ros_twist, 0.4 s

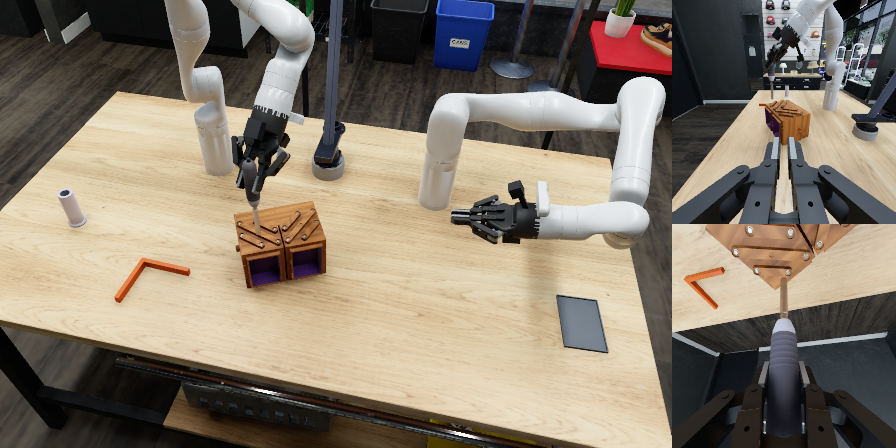R 458 -56 330, 64 -16 -75, 25 97 1, 29. L 400 387 266, 0 -99 -14, -100 0 0, 8. Camera 1250 296 1046, -69 -15 -70, -22 98 1

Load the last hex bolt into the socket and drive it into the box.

right_twist: {linear: {x: -0.030, y: -0.199, z: 0.025}, angular: {x: 0.10, y: 0.17, z: -0.78}}
right_gripper: {position: 0.000}
left_twist: {linear: {x: 0.000, y: 0.000, z: 0.000}, angular: {x: 0.00, y: 0.00, z: 0.00}}
left_gripper: {position: 0.009}
